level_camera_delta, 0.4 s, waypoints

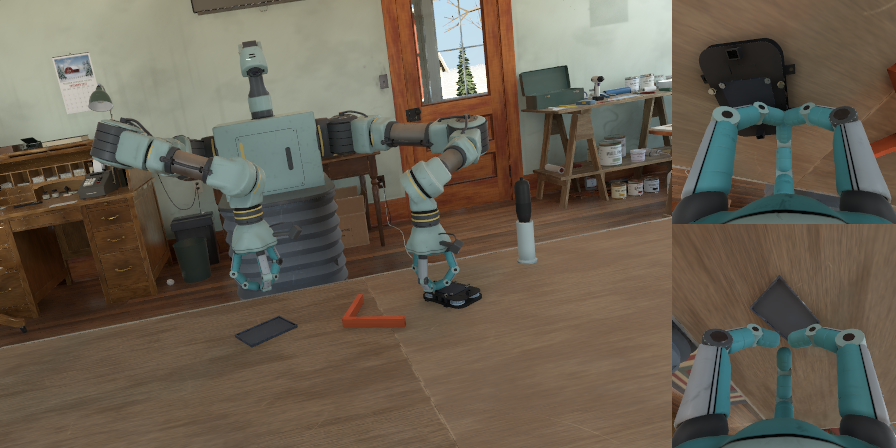R -216 388 1081, 0 100 0, -60 0 -80, 12, tips 0 -14 133, 12 7 133, -12 7 133. L 145 459 1116, 0 100 0, -49 0 -87, 0, tips 0 8 133, 7 -4 133, -7 -4 133. Base. Camera 1247, -4 24 97, 99 15 0

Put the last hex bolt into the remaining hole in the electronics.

R500500500500500500501t500500500i499500500m500500500 L499503500500500500501t500498498i496502497m503502498 B500500500
